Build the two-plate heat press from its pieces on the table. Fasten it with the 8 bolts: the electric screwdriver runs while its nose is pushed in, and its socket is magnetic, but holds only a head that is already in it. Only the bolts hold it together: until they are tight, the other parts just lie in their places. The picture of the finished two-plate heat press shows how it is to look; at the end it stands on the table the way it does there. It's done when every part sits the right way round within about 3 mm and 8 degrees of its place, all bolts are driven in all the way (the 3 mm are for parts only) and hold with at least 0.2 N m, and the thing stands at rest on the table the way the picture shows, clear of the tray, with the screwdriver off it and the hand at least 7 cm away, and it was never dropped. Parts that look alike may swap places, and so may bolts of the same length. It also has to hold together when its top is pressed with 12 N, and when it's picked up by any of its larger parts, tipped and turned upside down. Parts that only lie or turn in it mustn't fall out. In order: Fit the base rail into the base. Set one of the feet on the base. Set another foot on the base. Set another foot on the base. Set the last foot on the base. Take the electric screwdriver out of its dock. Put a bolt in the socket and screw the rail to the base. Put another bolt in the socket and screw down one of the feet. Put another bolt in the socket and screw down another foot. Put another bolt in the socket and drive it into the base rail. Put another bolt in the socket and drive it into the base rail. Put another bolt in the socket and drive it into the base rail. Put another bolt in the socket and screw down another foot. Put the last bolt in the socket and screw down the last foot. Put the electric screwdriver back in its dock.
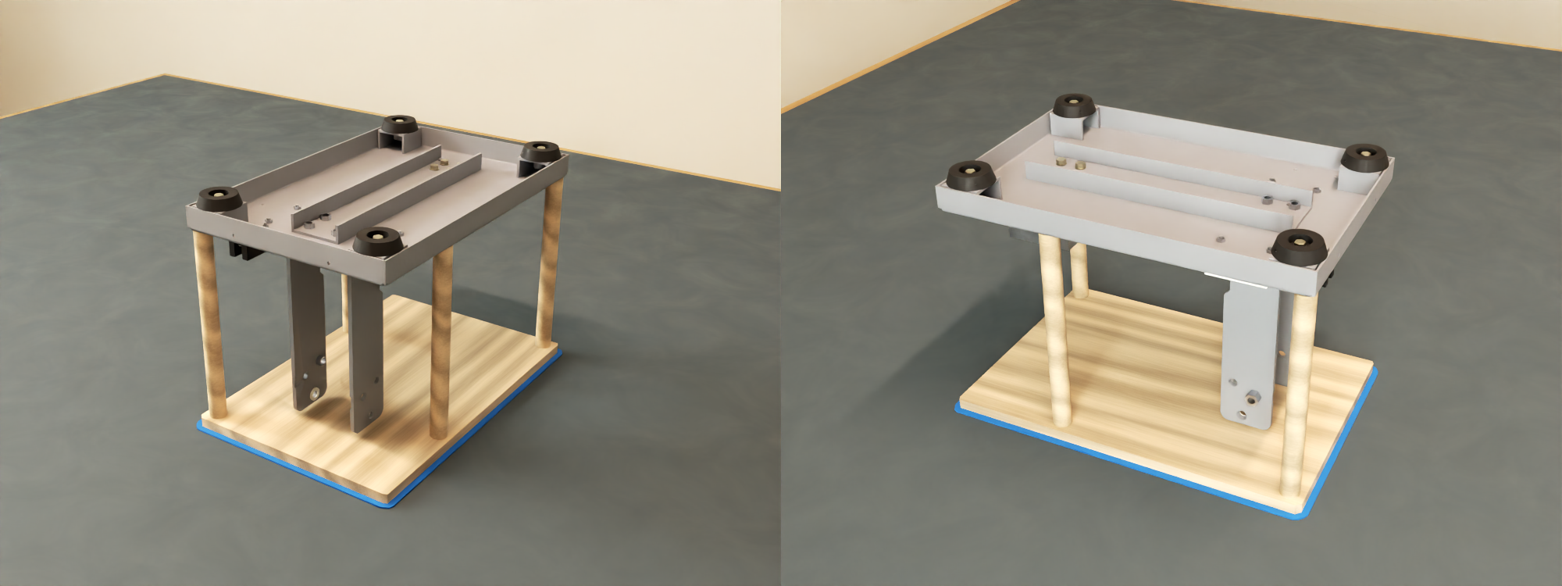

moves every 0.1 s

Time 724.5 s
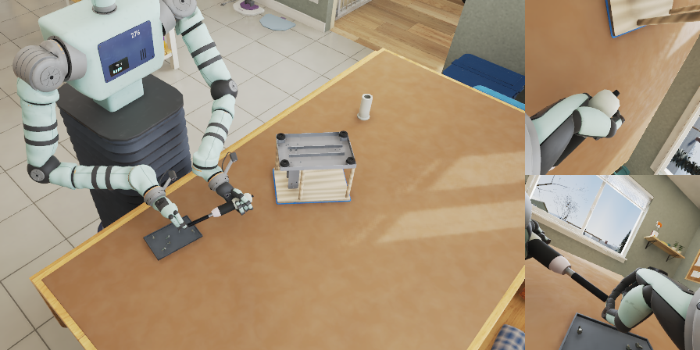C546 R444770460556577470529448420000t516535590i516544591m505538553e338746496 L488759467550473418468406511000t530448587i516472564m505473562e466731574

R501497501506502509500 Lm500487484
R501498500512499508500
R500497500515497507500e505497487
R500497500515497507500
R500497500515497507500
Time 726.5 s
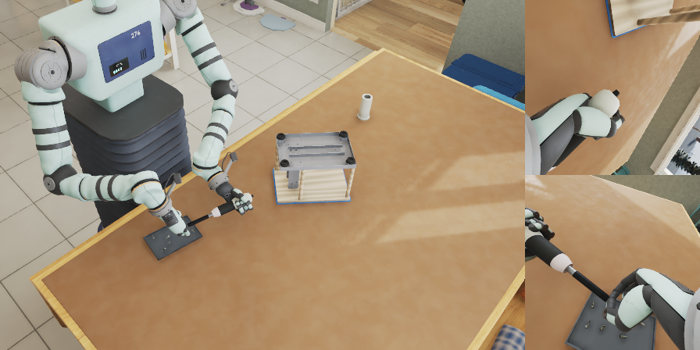C546 R444770460515585550545539420000t515536589i516543591m505538553e356740480 L488759467550473418469406511000t530448587i516472564m504473562e466731574

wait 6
Rt501503498i500497498
Rt500501500i500499500 Lm501487484
Rt500499500i500501500
R497499500t500498500i500502500
R493499498t500497500i500503500 L499497501
R488500496t500497500i500503500 L498494502
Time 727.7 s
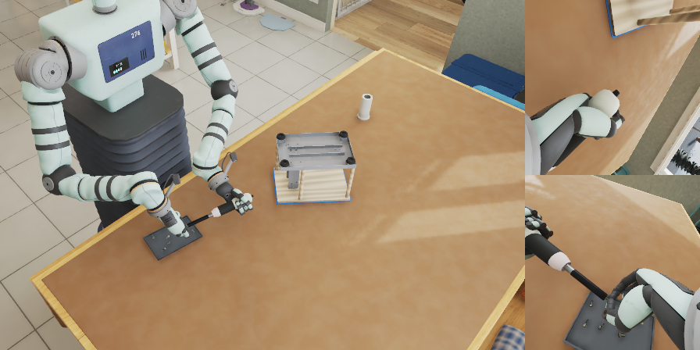C546 R442770460515585550545539420000t515534589i516545591m505538553e355740480 L488759467550473418468406511000t530448587i516472564m505473562e466731574

R486501493t500495500i499505500m500499502 L496490503
R487501492t500496501m500500505 L492484505
R488501492t500496501m500500505 L489478507e507498504
R488501491m500500505 L489476508
R489500492i500501500m500500503 L490478506
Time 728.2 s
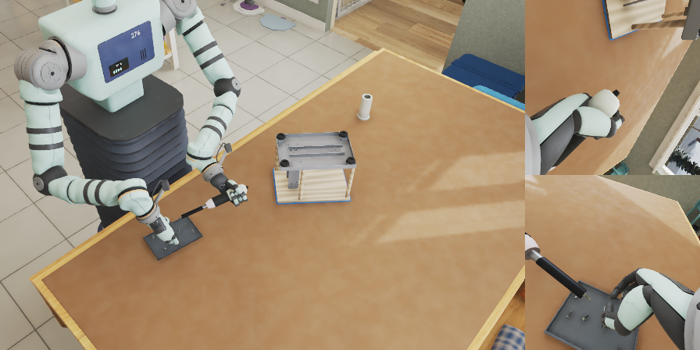C546 R435771455515585550546539420002t515529590i515550591m505538558e349740479 L483751470550474417469406511000t530448587i516472564m505473562e469730576

R491500494 L492483505m500487484
R494499496m500500502 L494488504
L497493502
hold
Rm500500501
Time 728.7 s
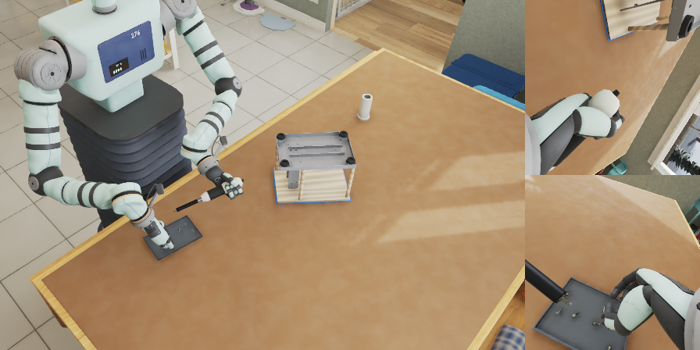C546 R433772453515585550545539420003t515528590i515551591m505537561e347739478 L481746471550473418468406511000t530448587i516472564m505473562e470730577

Rm500500501
hold
Rm500500501
Lm499487484
Rm500499501
hold
hold
hold
hold
Lm501487484
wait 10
Lt499489493
Li502490477
hold
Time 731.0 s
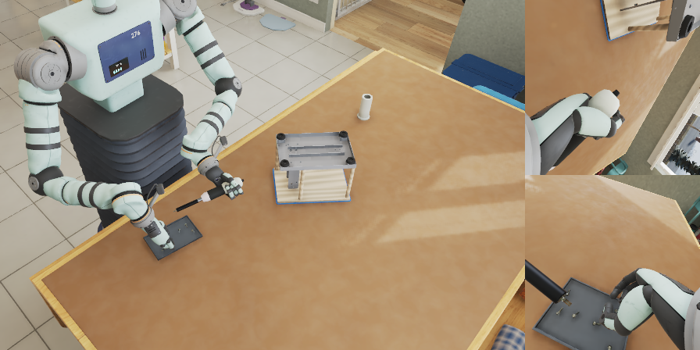C546 R433772453515585550545539420003t515528590i515551591m506536562e347739478 L481746471550473418468406511000t530448587i516472564m505473562e470730577

hold
hold
hold
Li501490477
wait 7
Lt498489493
hold
Lm499487484
Li501490477
hold
hold
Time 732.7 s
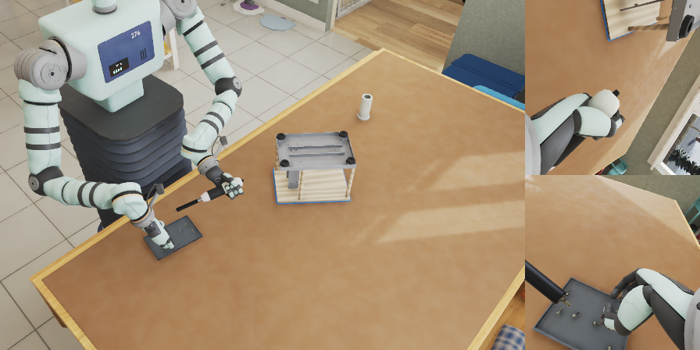C546 R433772453515585550545539420003t515528590i515551591m506536562e347739478 L481746471550473418468406511000t530448587i516472564m504473562e470730577

hold
Lt498489493
Lm501487484
hold
hold
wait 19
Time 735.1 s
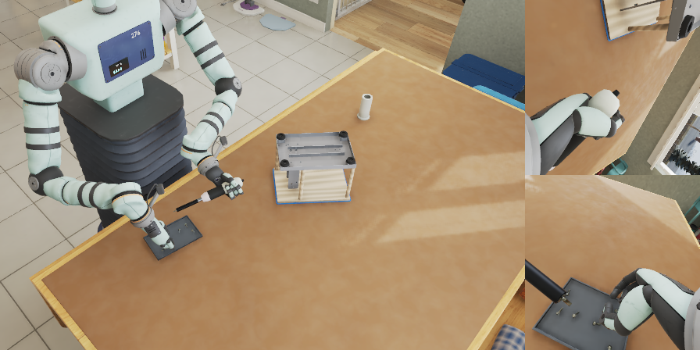C546 R433772453515585550545539420003t515528590i515551591m506536562e347739478 L481746471550473418468406511000t530448587i516472564m505473562e470730577

Lt497489493m500487484
hold
hold
hold
Lt498489493
hold
hold
hold
Lt499489493
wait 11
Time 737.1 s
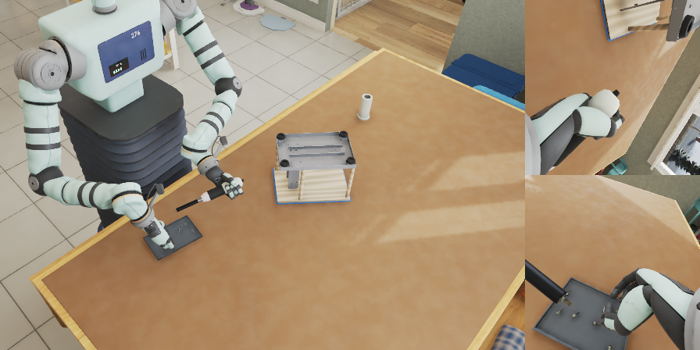C546 R433772453515585550545539420003t515528590i515551591m506536562e347739478 L481746471550473418468406511000t530448587i516472564m505473562e470730577

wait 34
Li502490477
hold
hold
hold
Lm500487485
Li501490477
hold
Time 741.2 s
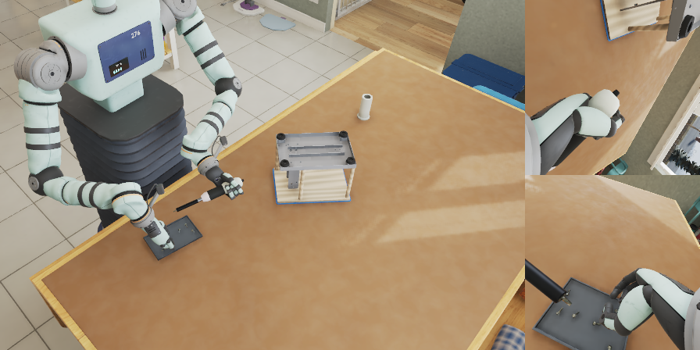C546 R433772453515585550545539420003t515528590i515551591m506536562e347739478 L481746471550473418468406511000t530448587i516472564m505473562e470730577

hold
hold
hold
hold
hold
hold
hold
hold
Lm500488484
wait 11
Li501490477
hold
hold
hold
hold
hold
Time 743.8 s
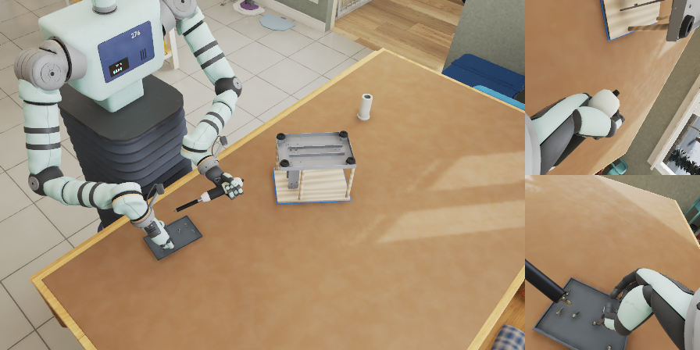C546 R433772453515585550545539420003t515528590i515551591m506536562e347739478 L481746471550473418468406511000t530448587i516472564m505473562e470730577

L502496503
L507493505
L515486508e514493506
L524478512
L530470515501500499500
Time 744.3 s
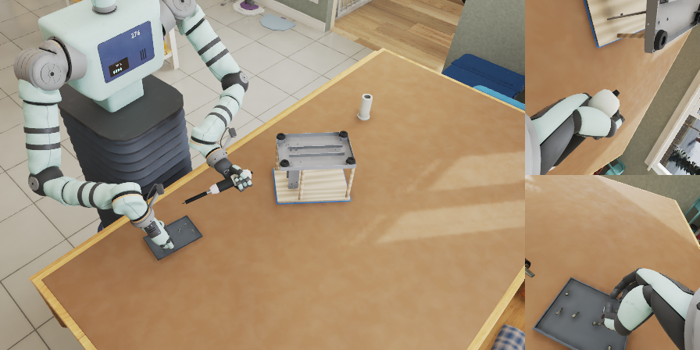C546 R433772453515585550545539420003t515528590i515551591m506536562e347739478 L489739475550474417468406511000t530448587i516472564m505473562e475728580

L531463516502499497500e527481512
R498499501498500499500 L526457514504498494500
R495499499494499497500 L519452509507498490500
R492499498491498494500 L514449506509497488500e522468492
R490500497489498492500 L510447505509496487500
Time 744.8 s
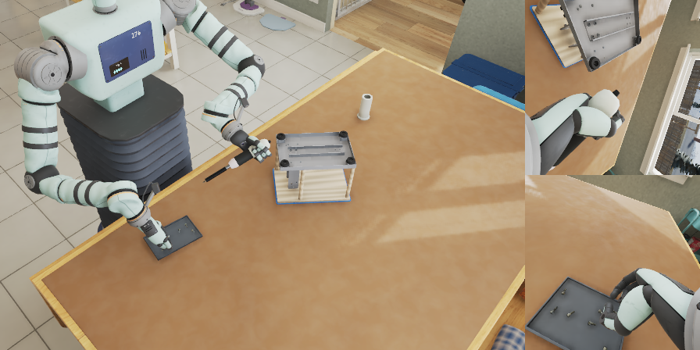C546 R431772451520589542549528417003t515528590i515551591m506536562e343740480 L501715480549475416453412499000t530448587i516472564m504473562e489715583

R488501497487498492500 L508447505510496486500e518463487
R488501497486497492500 L508447504510496485500
R489501497486497491500 L511449505510496485500
R489501497487498491500 L514453506510496486500e514461494
R490501498488498492500 L520461510510496486500
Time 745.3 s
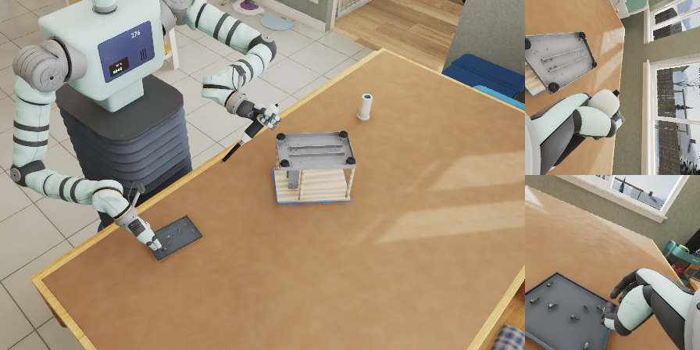C546 R425774448533592520555499417003t515528590i515551591m506536562e330741487 L507690483547478415431430480000t530448587i516472564m504473562e498695579

R491501498490498494500 L530473514510496485500
R494500499493499496500 L539484518510496485500
L544492520510496486500e510490524
R500498501499500499500 L546497522510496486500
L547498522510496486500t498489493
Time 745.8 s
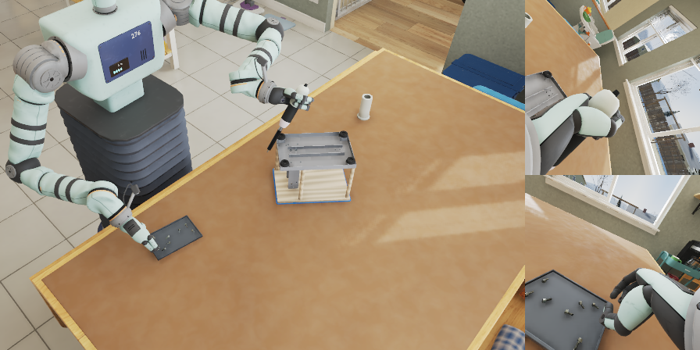C546 R423774448537592513556489418003t515528590i515551591m506536562e325741491 L527684491548481414418455465000t530448587i516472564m504473562e503687589

L546498521510497486500e505494522
L544498521510497486500
L542501521510496486500
L542508520510496486500
L537517517510497486500e499505507
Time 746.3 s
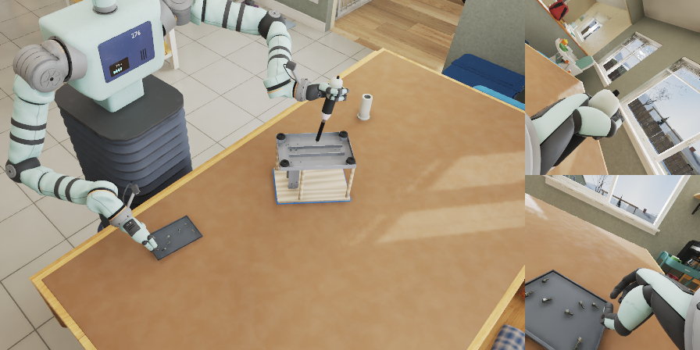C546 R423774448537592513556489418003t515528590i515551591m506536562e325741491 L555687503549484414413489453000t530448587i516472564m504473562e505686600

L529527514510497487500
L519526510508497490500m501487484
L511520507505498493500
L505510504503499496500
L500503502
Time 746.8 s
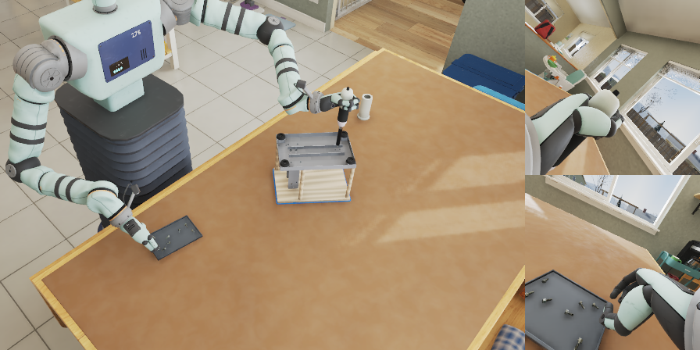C546 R423774448537592513556489418003t515528590i515551591m506536562e325740491 L563698507549486414414508450000t530448587i516472564m505474562e504691600

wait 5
Lm500487485
hold
hold
hold
hold
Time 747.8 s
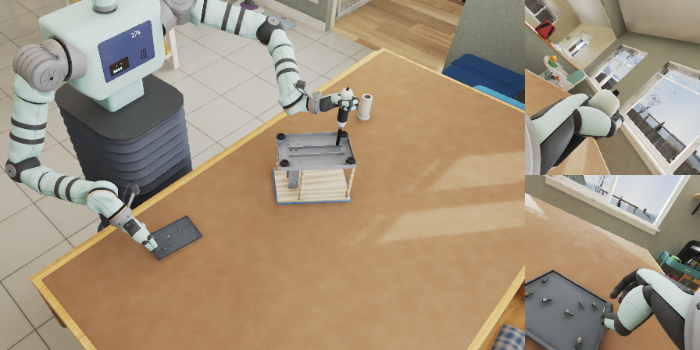C546 R423774448537592513556489418003t515528590i515551591m506536562e325740491 L563698507549486414414508449000t530448587i516472564m505474562e504691600

hold
Lm500487485
hold
hold
hold
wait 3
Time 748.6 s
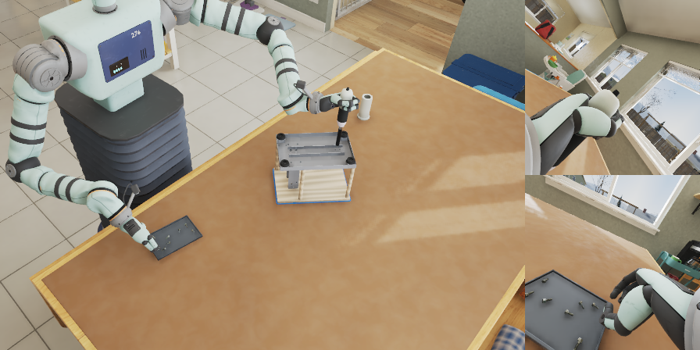C546 R423774448537592513556489418003t515528590i515551591m506536562e325740491 L563698507549486414414508449000t530448587i516472564m505474562e504691600

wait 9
Lm499487485
hold
hold
Lm500487485
hold
hold
hold
Lm501487485
hold
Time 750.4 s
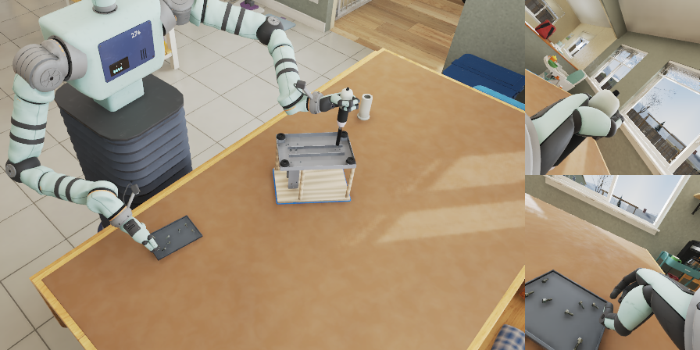C546 R423774448537592513556489418003t515528590i515551591m506536562e325740491 L563698507549486414414508449000t530448587i516472564m504473562e504691600

Li502490477
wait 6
Li501490477
hold
hold
hold
Lm500487486
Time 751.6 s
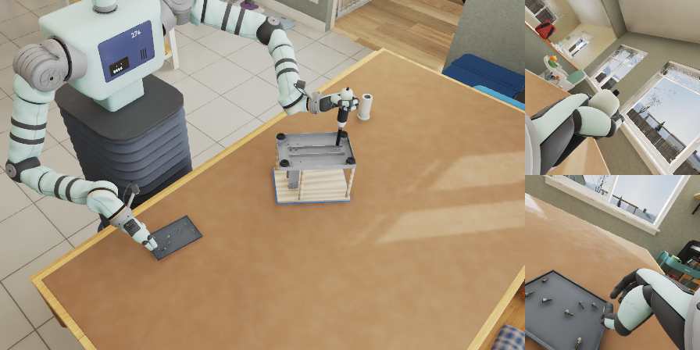C546 R423774448537592513556489418003t515528590i515551591m506536562e325740491 L563698507549486414414508449000t530448587i516472564m505473562e504691600

hold
hold
hold
hold
hold
Lm500487485
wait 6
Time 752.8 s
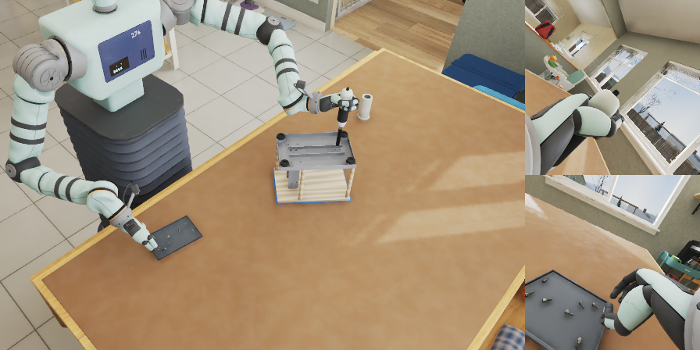C546 R423774448537592513556489418003t515528590i515551591m506536562e325740491 L563698507549486414414508449000t530448587i516472564m505473562e504691600

hold
Li501490477
hold
hold
hold
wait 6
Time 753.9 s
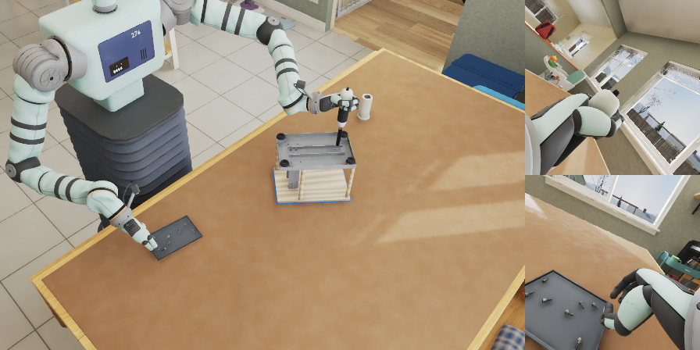C546 R423774448537592513556489418003t515528590i515551591m506536562e325740491 L563698507549486414414508449000t530448587i516472564m505473562e504691600

hold
hold
hold
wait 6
Lm500488484
hold
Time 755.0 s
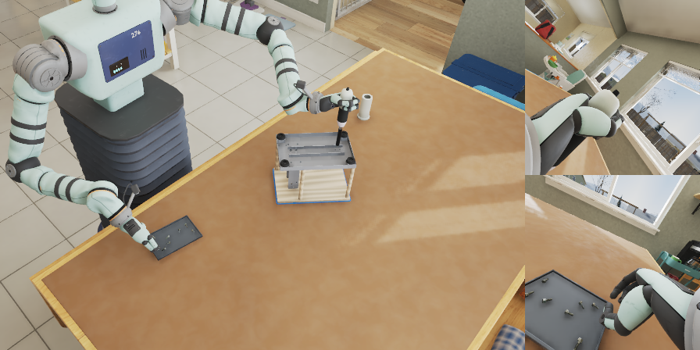C546 R423774448537592513556489418003t515528590i515551591m506536562e325740491 L563698507549486414414508449000t530448587i516472564m505473562e504691600

hold
hold
hold
Lm500487485
hold
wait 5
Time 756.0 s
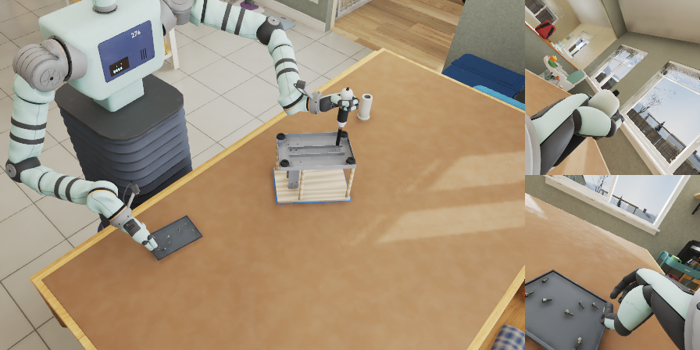C546 R423774448537592513556489418003t515528590i515551591m506536562e325740491 L563698507549486414414508449000t530448587i516472564m504473562e504691600

hold
hold
hold
hold
hold
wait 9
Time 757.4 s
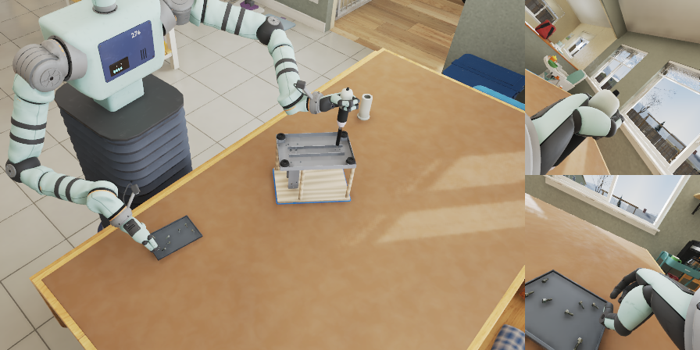C546 R423774448537592513556489418003t515528590i515551591m506536562e325740491 L563698507549486414414508449000t530448587i516472564m504473562e504691600

hold
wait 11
Lm501487486
hold
hold
hold
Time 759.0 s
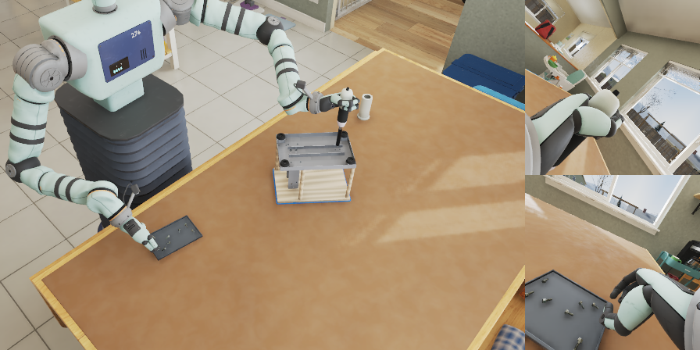C546 R423774448537592513556489418003t515528590i515551591m506536562e325740491 L563698507549486414414508449000t530448587i516472564m505473562e504691600

Lm500487485
hold
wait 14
Lm499487485
hold
hold
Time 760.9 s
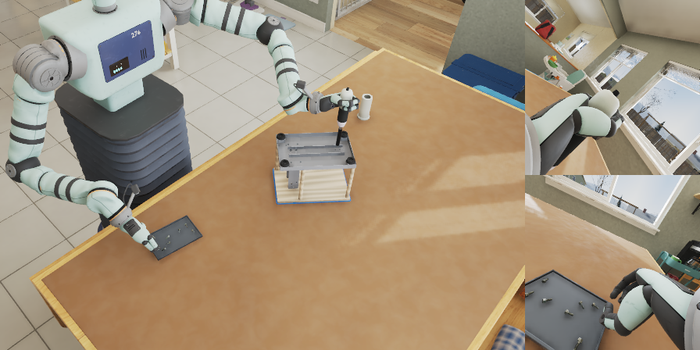C546 R423774448537592513556489418003t515528590i515551591m506536562e325740491 L563698507549486414414508449000t530448587i516472564m504473562e504691600

hold
hold
hold
Lm501487485
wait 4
Li502490477
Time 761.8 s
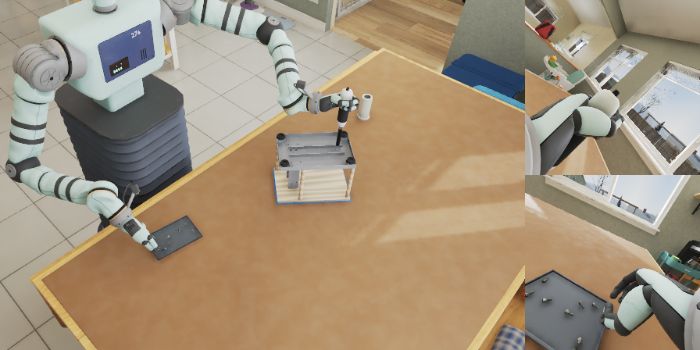C546 R423774448537592513556489418003t515528590i515551591m506536562e325740491 L563698507549486414414508449000t530448587i516472564m505473562e504691600

hold
Lm500488484
hold
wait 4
Li501490477
hold
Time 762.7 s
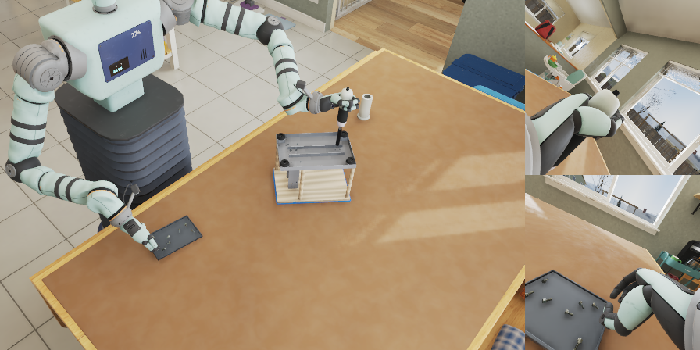C546 R423774448537592513556489418003t515528590i515551591m506536562e325740491 L563698507549486414414508449000t530448587i517472564m505473562e504691600

Lm500487485
hold
hold
hold
hold
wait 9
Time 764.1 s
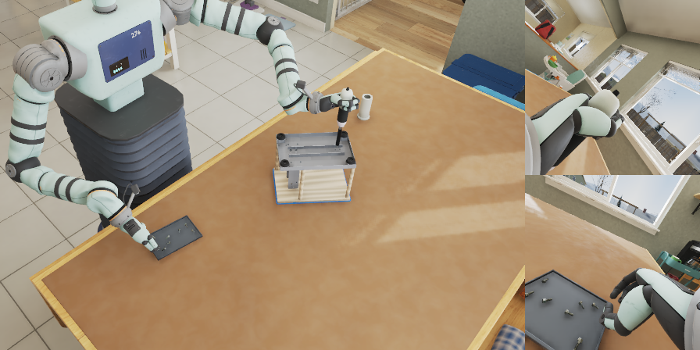C546 R423774448537592513556489418003t515528590i515551591m506536562e325740491 L563698507549486414414508449000t530448587i516472564m505473562e504691600

hold
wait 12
Li501490477
hold
hold
hold
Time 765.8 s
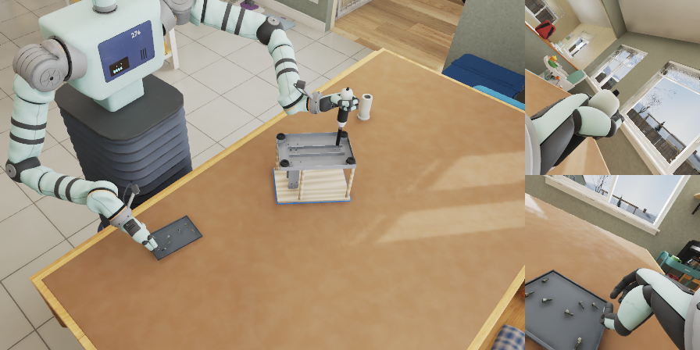C546 R423774448537592513556489418003t515528590i515551591m506536562e325740491 L563698507549486414414508449000t530448587i516472564m505473562e504691600

hold
hold
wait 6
Lt499489493m501487486
hold
hold
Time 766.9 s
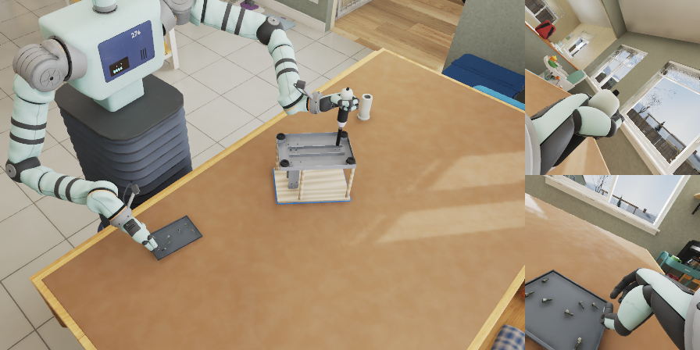C546 R423774448537592513556489418003t515528590i515551591m506536562e325740491 L563698507549486414414508449000t530447587i516472564m505473562e504691600

Lt498489493
hold
Lm500487485
hold
hold
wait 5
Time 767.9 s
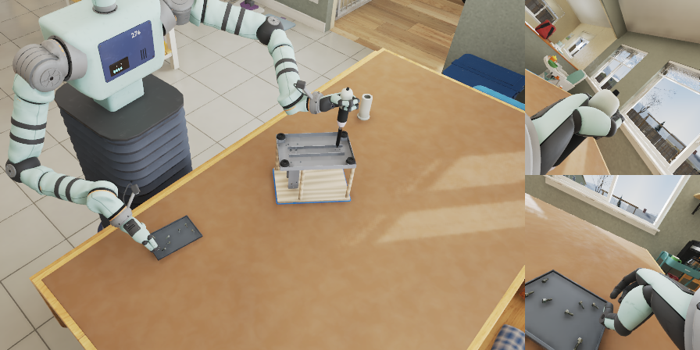C546 R423774448537592513556489418003t515528590i515551591m506536562e325740491 L563698507549486414414508449000t531447587i516472564m505473562e504691600

Lm499487485
hold
hold
hold
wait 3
Lm501487485
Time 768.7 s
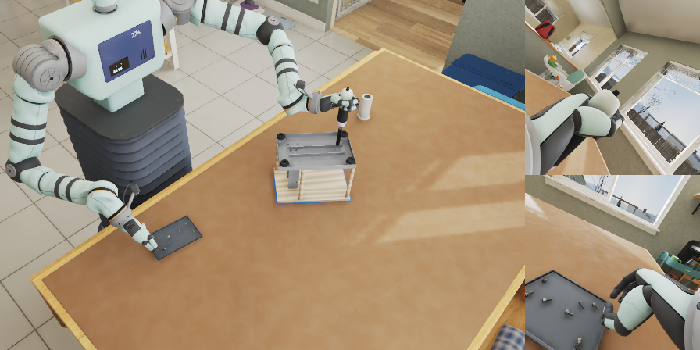C546 R423774448537592513556489418003t515528590i515551591m506536562e325740491 L563698507549486414414508449000t530447587i516472564m504473562e504691600

hold
hold
hold
Lt497489493
hold
hold
hold
Lt498489493
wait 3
L498499501
L497502502
